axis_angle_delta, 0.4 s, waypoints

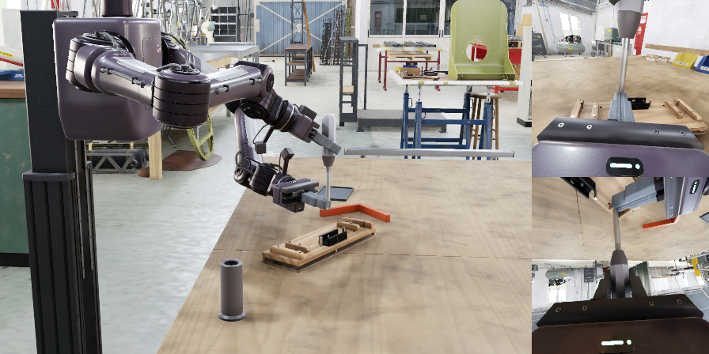R 552 -30 986, 78 31 -54, -37 93 0, 29. L 538 -26 850, 73 -67 -10, -68 -74 0, 0. Base. Camera 556 -1563 1265, -10 97 -22, 99 10 0

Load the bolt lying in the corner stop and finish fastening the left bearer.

right position: 0.0 0.2 -0.1; rotation: 0.03 0.20 0.98 2.5; gripper: 0.0
left position: 0.1 0.1 0.1; rotation: -0.09 -0.08 -0.99 2.9
base: 0.0 0.0 0.0
